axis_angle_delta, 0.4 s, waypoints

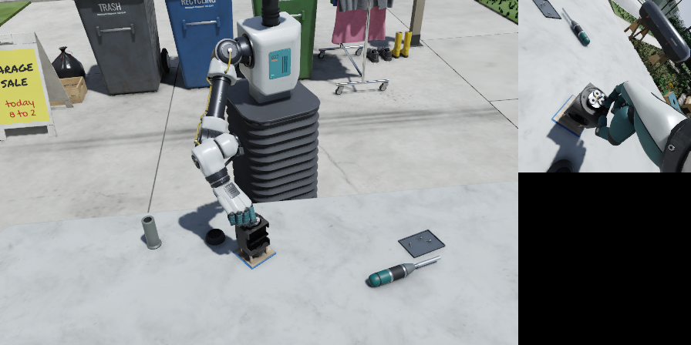R 592 -357 893, 0 0 -100, 92 38 0, 9, tips 18 30 106, 18 64 108, 6 43 74, -10 40 66, -21 39 60. Base. Camera 1513 -625 1750, -77 28 -58, 38 92 -6

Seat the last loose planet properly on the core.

position: 0.2 -0.4 0.0; rotation: -0.87 -0.31 0.39 0.1; gripper: 0.9; thumb: 0.0 0.1 0.0; index: 0.0 0.0 0.0; middle: 0.0 0.0 0.0; ring: 0.0 0.0 0.0; little: 0.0 0.0 -0.1
base: 0.0 0.0 0.0
